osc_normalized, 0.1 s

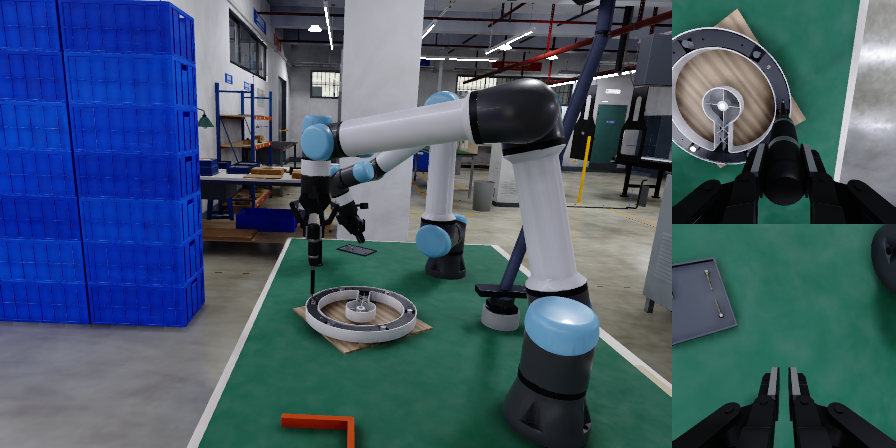R 384 -520 102, -43 -2 -90, -56 79 25, 8. L 532 24 260, 1 -1 -100, 100 0 1, 29. Camera 462 1150 542, 1 -97 -23, -100 -2 3

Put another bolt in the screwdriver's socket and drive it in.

[0.045, -0.141, -0.033, 0.032, -0.107, 0.075, 0.79, 0.004, -0.005, -0.010, 0.000, 0.000, 0.000, 1.00]
